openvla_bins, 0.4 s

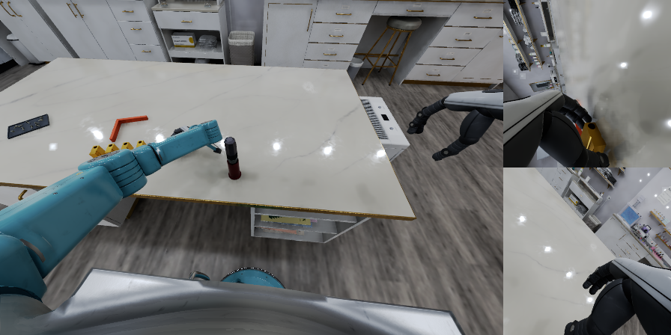R 374 -57 356, 0 57 82, -7 -82 57, 60, tips 15 9 125, 21 84 126, 4 84 125. L -311 -85 687, -76 56 34, 34 78 -53, 54, tips 16 -12 125, 21 -81 126, 4 -80 126. Base. Camera 533, 0 -57 -82

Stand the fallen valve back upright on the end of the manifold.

128 128 128 128 128 128 159 128 128 128 128 128 128 128 128 128 128 128 128 128 128 128 109 127 124 128 128 134 128 128 133 128 128 128 128
